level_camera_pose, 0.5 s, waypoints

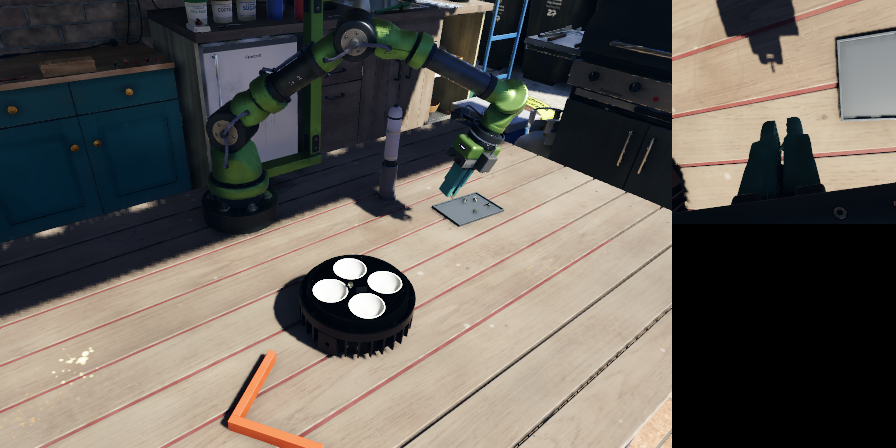R 261 484 885, -34 94 8, 79 24 56, 8. Camera 590, 2 55 83, 100 -4 0
R565621471466594508579524556008

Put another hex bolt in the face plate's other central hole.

R554618450434575498536534587000
